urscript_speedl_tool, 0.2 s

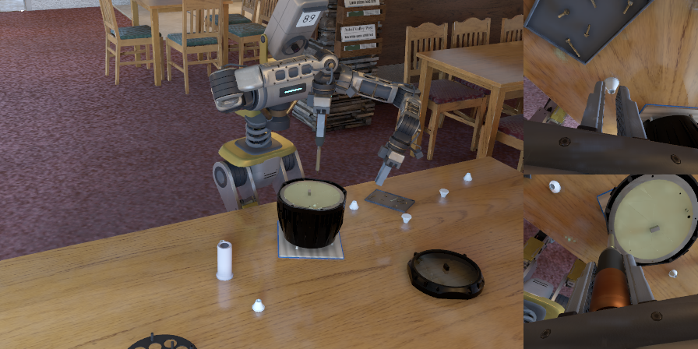R 191 665 1682, 0 100 0, -16 0 -99, 31. L 415 897 1820, -37 92 -11, -4 -13 -99, 14. Base. Camera 991, 1 44 90, 100 -2 0

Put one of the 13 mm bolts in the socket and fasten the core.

speedl(in_tool([0.000, 0.000, 0.000, 0.00, 0.00, 0.00]), a=5) # right
rq_move(255) # right
speedl(in_tool([0.090, -0.090, 0.058, 0.44, 0.88, 0.42]), a=5) # left
rq_move(222) # left
set_base([0.000, 0.000, 0.00])
